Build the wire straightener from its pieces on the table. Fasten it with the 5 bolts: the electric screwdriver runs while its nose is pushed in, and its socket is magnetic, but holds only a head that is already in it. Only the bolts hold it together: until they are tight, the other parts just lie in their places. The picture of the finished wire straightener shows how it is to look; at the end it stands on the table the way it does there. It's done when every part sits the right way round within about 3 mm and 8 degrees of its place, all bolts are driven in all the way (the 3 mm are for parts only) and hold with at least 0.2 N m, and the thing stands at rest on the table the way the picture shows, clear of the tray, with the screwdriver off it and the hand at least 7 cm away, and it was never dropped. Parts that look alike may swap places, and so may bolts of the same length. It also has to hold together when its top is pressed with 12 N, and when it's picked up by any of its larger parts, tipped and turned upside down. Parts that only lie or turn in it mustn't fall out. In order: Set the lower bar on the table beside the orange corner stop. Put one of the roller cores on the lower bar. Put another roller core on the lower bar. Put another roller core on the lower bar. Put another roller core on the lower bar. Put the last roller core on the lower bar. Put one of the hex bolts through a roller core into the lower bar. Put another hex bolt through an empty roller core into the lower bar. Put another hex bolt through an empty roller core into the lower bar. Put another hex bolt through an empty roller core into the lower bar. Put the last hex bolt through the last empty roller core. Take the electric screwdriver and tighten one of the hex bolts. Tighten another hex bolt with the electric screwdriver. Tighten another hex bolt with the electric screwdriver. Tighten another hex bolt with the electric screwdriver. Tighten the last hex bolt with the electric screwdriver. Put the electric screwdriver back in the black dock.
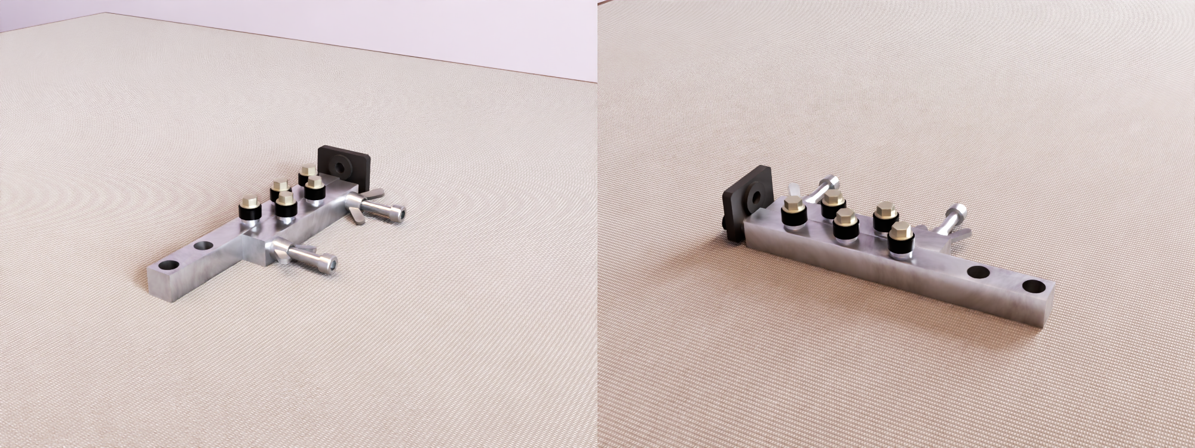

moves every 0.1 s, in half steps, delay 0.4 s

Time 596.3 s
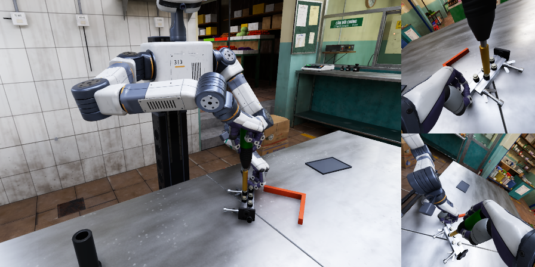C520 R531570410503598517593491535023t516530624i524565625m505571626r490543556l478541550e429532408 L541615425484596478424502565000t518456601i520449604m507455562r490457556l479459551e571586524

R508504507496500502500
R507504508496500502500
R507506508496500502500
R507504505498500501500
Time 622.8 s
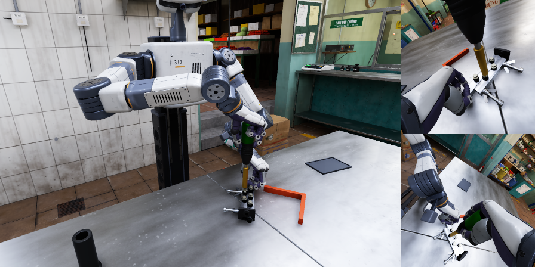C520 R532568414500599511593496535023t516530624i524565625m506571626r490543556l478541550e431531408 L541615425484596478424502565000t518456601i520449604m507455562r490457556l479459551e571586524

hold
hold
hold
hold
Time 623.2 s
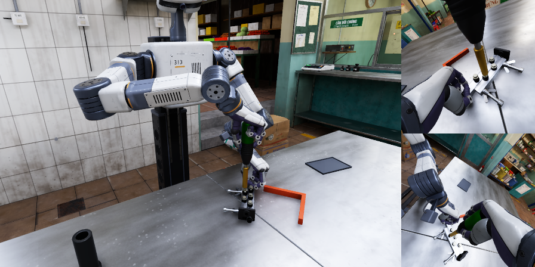C520 R532568414500599511593496535023t516530624i524565625m506571626r490543556l478541550e431531408 L541615425484596478424502565000t518456601i520449604m507455562r490457556l479459551e571586524

hold
hold
hold
hold
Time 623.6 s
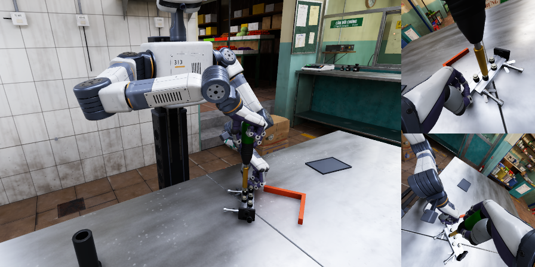C520 R532568414500599511593496535023t516530624i524565625m506571626r490543556l478541550e431531408 L541615425484596478424502565000t518456601i520449604m507455562r490457556l479459551e571586524

hold
Ri498491498
hold
hold
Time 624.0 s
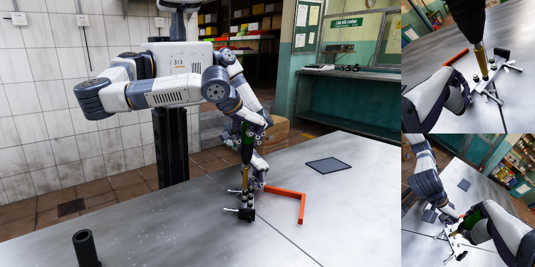C520 R532568414500599511593496535023t516530624i524565625m506571626r490543556l478541550e431531408 L541615425484596478424502565000t518456601i520449604m507455562r490457556l479459551e571586524

hold
Rt502526490m500483493
hold
hold
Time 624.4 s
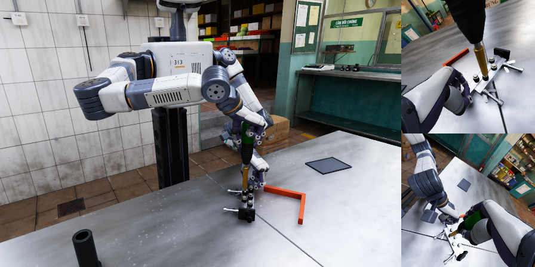C520 R532568414500599511593496535023t516530624i524565626m506571626r490543556l478541550e431531408 L541615425484596478424502565000t518456601i520449604m507455562r490457556l479459551e571586524

Rt501526490
hold
hold
hold
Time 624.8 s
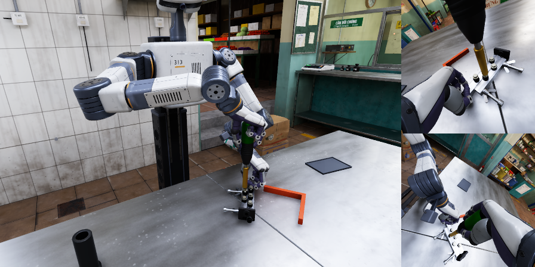C520 R532568414500599511593496535023t516530624i524565626m505571626r490543556l478541550e431531408 L541615425484596478424502565000t518456601i520449604m507455562r490457556l479459551e571586524

hold
hold
hold
R504502495
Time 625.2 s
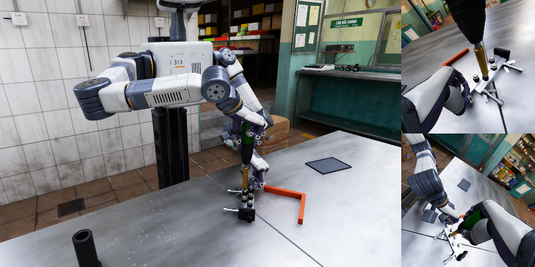C520 R532568414500599511593496535023t516530624i524565626m505571626r490543556l478541550e431531408 L541615425484596478424502565000t518456601i520449604m507455562r490457556l479459551e571586524

hold
hold
R503500496
hold
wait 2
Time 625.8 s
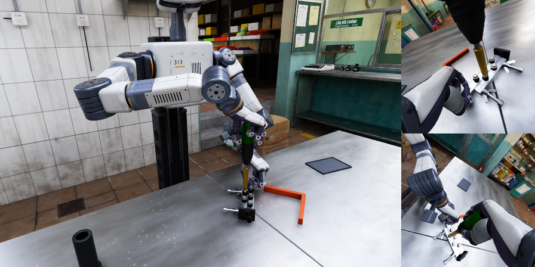C520 R533569414500599511593496535023t516530624i524565626m505571626r490543556l478541550e431531408 L541615425484596478424502565000t518456601i520449604m507455562r490457556l479459551e571586524

hold
hold
hold
hold
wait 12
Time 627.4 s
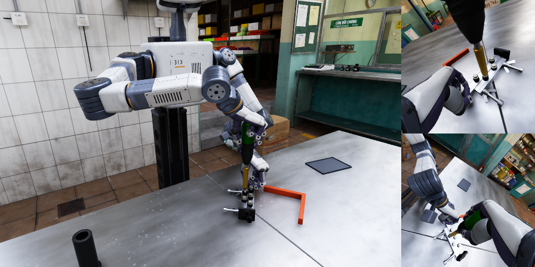C520 R533568414500599511593496535023t516530624i524565626m505571626r490543556l478541550e431531408 L541615425484596478424502565000t518456601i520449604m507455562r490457556l479459551e571586524

Rm500483494
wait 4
R503502496
R503504496
R503506496
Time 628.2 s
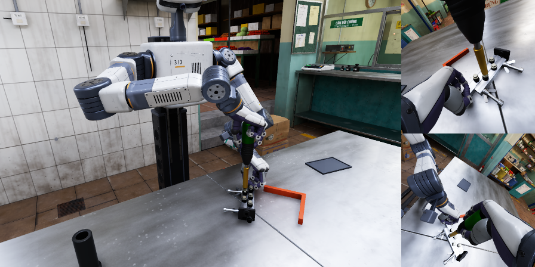C520 R533568414500599511593496535023t516530624i524565626m505571626r490543556l478541550e431531408 L541615425484596478424502565000t518456601i520449604m507455562r490457556l479459551e571586524

R503506496
hold
R503504496
R502506495
R500506496
hold
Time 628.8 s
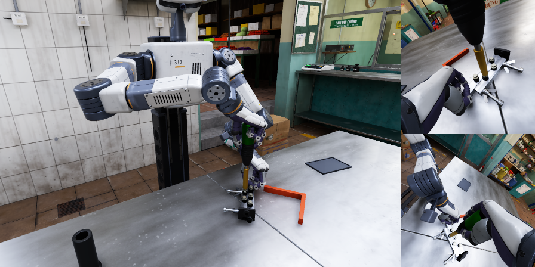C520 R533569414500599511593496535023t516530624i524565626m505571626r490543556l478541550e431532408 L541615425484596478424502565000t518456601i520449604m507455562r490457556l479459551e571586524

R501504497
R503504496
hold
hold
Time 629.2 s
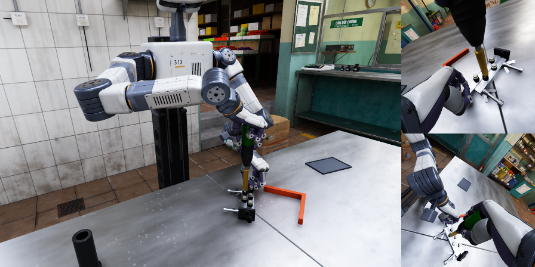C520 R532570414500599511593496535023t516530624i524565626m505571626r490543556l478541550e431532408 L541615425484596478424502565000t518456601i520449604m507455562r490457556l479459551e571586524

hold
hold
hold
hold
hold
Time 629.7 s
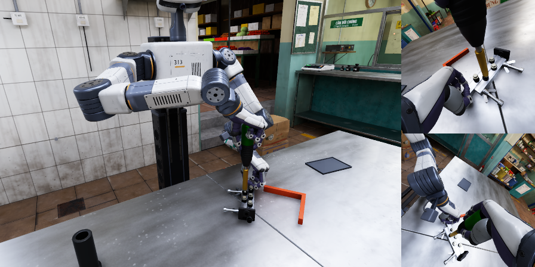C520 R532570414500599511593496535023t516530624i524565626m505571626r490543556l478541550e431532408 L541615425484596478424502565000t518456601i520449604m507455562r490457556l479459551e571586524

Rt500526490
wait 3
Re502510504
R503502496
R504498498
R504494498
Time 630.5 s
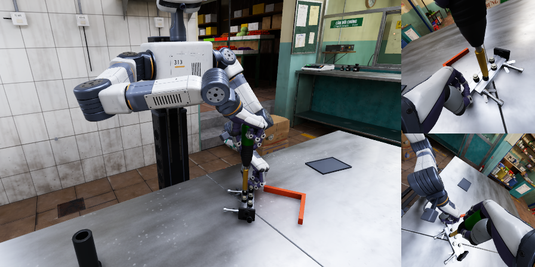C520 R532570414500599511593496535023t516530624i524565626m505571626r490543556l478541550e431532408 L541615425484596478424502565000t518456601i520449604m507455562r490457556l479459551e571586524

R503490496
R503492496
Rt501525490
hold
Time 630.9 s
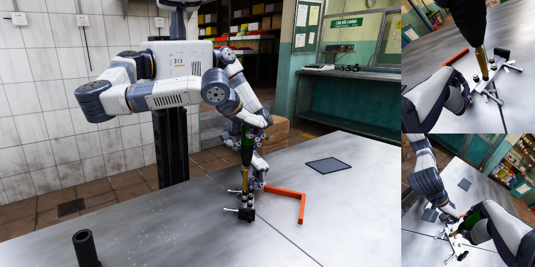C520 R532570414500599511593497535023t516530624i524565626m505571626r490543556l478541550e431533409 L541615425484596478424502565000t518456601i520449604m507455562r490457556l479459551e570585524

hold
hold
hold
hold
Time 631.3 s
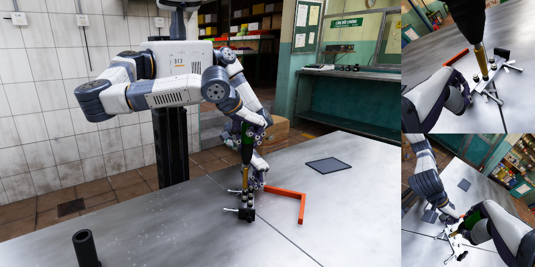C520 R532569414500599511593496535023t516530624i524565626m505571626r490543556l478541550e431533409 L541615425484596478424502565000t518456601i520449604m507455562r490457556l479459551e570585524

hold
hold
hold
hold
Rt502526490
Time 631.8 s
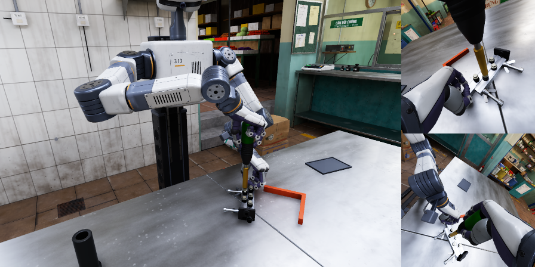C520 R532568414500599511593496535023t516530624i524565626m505571626r490543556l478541550e431532409 L541615425484596478424502565000t518456601i520449604m507455562r490457556l479459551e570585524

hold
hold
hold
Rt501525490
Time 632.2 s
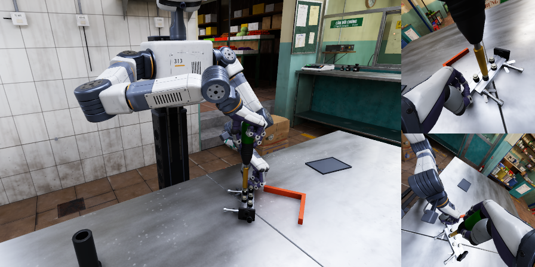C520 R532568414500599511593496535023t516530624i524565626m505571626r490543556l478541550e431532409 L541615425484596478424502565000t518456601i520449604m507455562r490457556l479459551e570585524

hold
hold
hold
hold
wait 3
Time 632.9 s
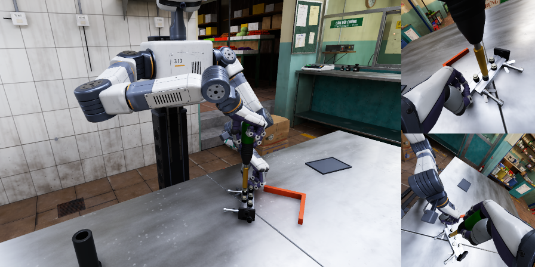C520 R532569414500599511593496535023t516530624i524565626m505571626r490543556l478541550e431532409 L541615425484596478424502565000t518456601i520449604m507455562r490457556l479459551e570585524

hold
hold
hold
hold
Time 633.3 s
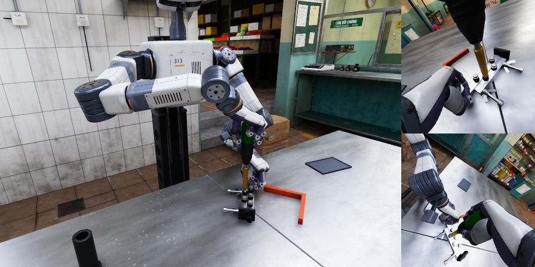C520 R532569414500599511593496535023t516530624i524565626m505571626r490543556l478541550e431532409 L541615425484596478424502565000t518456601i520449604m507455562r490457556l479459551e570585524

hold
hold
hold
hold
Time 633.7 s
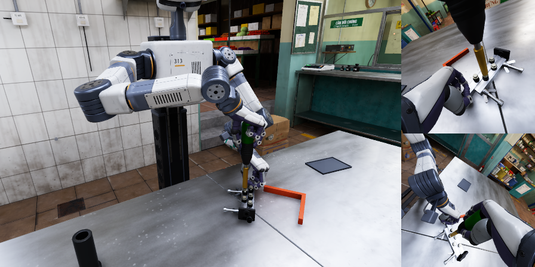C520 R532569414500599511593496535023t516530624i524565626m505571626r490543556l478541550e431532409 L541615425484596478424502565000t518456601i520449604m507455562r490457556l479459551e570585524

hold
hold
hold
hold
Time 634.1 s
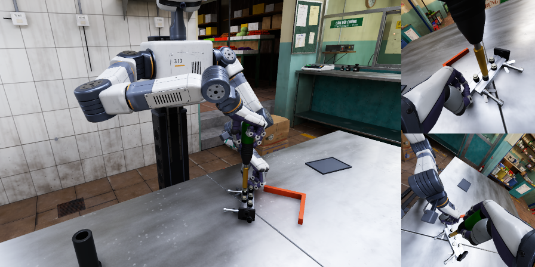C520 R532569414500599511593496535023t516530624i524565626m505571626r490543556l478541550e431532409 L541615425484596478424502565000t518456601i520449604m507455562r490457556l479459551e570585524

hold
hold
hold
Rt502525490
hold
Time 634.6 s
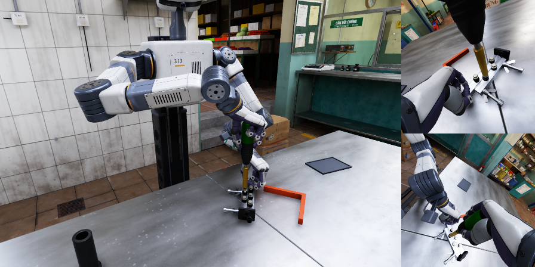C520 R532569414500599511593496535023t516530624i524565626m505571626r490543556l478541550e431532409 L541615425484596478424502565000t518456601i520449604m507455562r490457556l479459551e570585524

hold
hold
R503500494
R505498488504500500500
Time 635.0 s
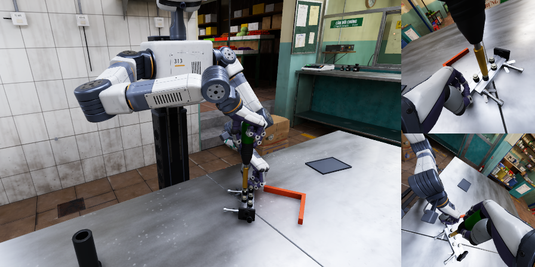C520 R532569414500599511593496535023t516530624i524565626m505571626r490543556l478541550e431532409 L541615425484596478424502565000t518456601i520449604m507455562r490457556l479459551e570585524

R503498485507500501500
R501502486507498501500
R503502489
hold
hold
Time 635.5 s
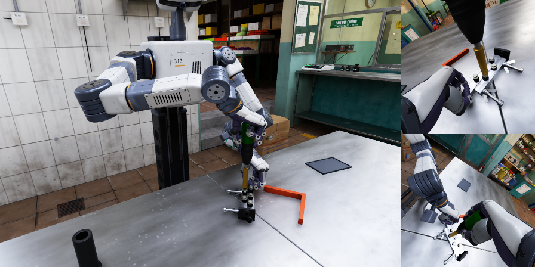C520 R533568413500599513593496535023t516530624i524565626m505571626r490543556l478541550e432533409 L541615425484596478424502565000t518456601i520449604m507455562r490457556l479459551e570585524

hold
hold
hold
hold
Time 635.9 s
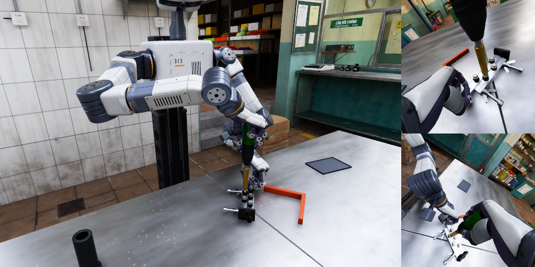C520 R533568412500599515593495536023t516530624i524565626m505571626r490543556l478541550e433533409 L541615425484596478424502565000t518456601i520449604m507455562r490457556l479459551e570585524

hold
hold
hold
hold
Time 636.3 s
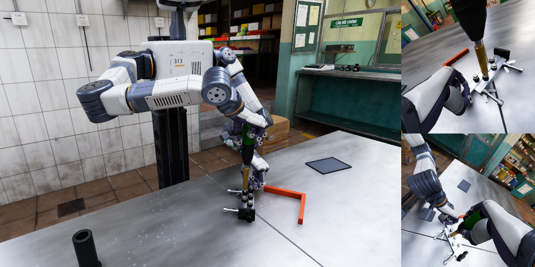C520 R533568412499599515593495536023t516530624i524565626m505571626r490543556l478541550e433533409 L541615425484596478424502565000t518456601i520449604m507455562r490457556l479459551e570585524

hold
hold
hold
hold
R501502497
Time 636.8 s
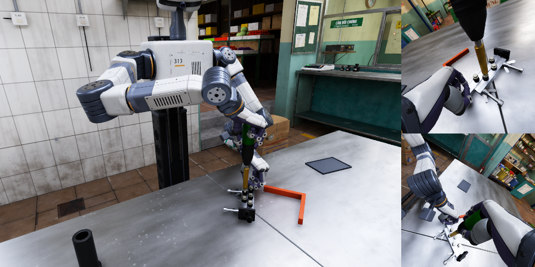C520 R533568412499599515593495536023t516530624i524565626m505571626r490543556l478541550e433533409 L541615425484596478424502565000t518456601i520449604m507455562r490457556l479459551e570585524

R503504496
R503506496
R503506496
R501506497
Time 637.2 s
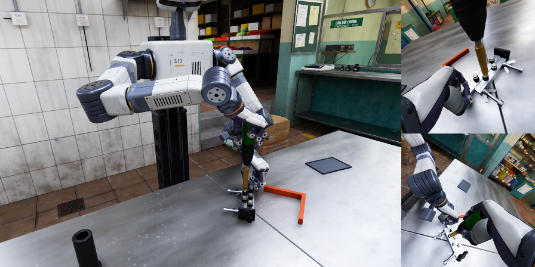C520 R533568412499599515593495536023t516530624i524565626m505571626r490543556l478541550e432533409 L541615425484596478424502565000t518456601i520449604m507455562r490457556l479459551e570585524

R500506496t501525491i498490497
R501506497
R502504499
R503504501498500501500
